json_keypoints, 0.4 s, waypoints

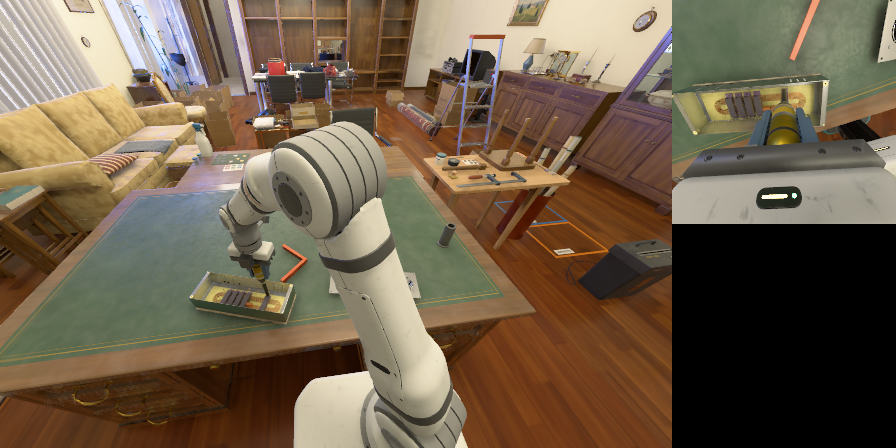R 440 319 149, -1 1 -100, -28 -96 0, 33. Base. Camera 7 140 709, 74 -9 -66, -12 -99 0
{"arm": {"points": [441.8, 318.1, 268.7, 447.7, 344.3, 148.8, 432.7, 293.5, 148.6]}, "base": [0.0, 0.0, 0.000]}

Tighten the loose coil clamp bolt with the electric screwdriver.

{"arm": {"points": [442.0, 317.9, 273.5, 443.1, 328.5, 153.5, 437.5, 309.4, 153.4]}, "base": [0.2, 0.0, 0.000]}
